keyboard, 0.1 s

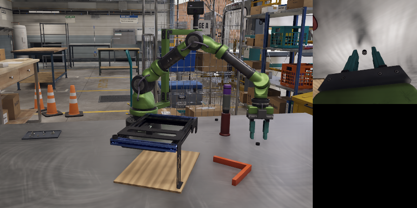R 414 396 1151, -1 100 -8, 99 0 -12, 40. Camera 431, 0 22 97, 100 0 0

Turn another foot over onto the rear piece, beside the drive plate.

> f4 x10
